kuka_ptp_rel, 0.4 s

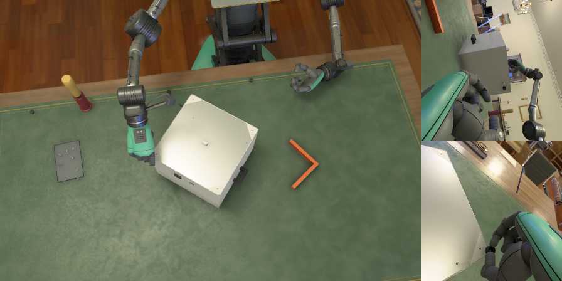R joints 81 42 -33 56 52 -77 -2, 699 -426 204, 0 0 -100, 100 0 0, 3, tips 18 33 106, 19 58 109, 7 44 68, -10 41 61, -21 40 55. L joints 7 29 -9 100 131 -60 20, 443 95 127, -29 -86 43, -88 41 22, 12, tips 17 -28 106, 17 -67 108, 7 -43 74, -10 -40 66, -21 -39 60. Torso joints 185. Base. Camera 1100 -295 1296, -36 5 -93, 14 99 0

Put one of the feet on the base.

R: PTP_REL {A1 -1.88, A2 -0.04, A3 -0.02, A4 2.50, A5 -0.53, A6 0.87, A7 2.00}
R: GRIP(0.1)
R: SET_thumb({thumb_x -1.0, thumb_y 0.4, thumb_z 0.5})
R: SET_index({index_x -0.5, index_y 1.0, index_z -0.1})
L: GRIP(12.4)
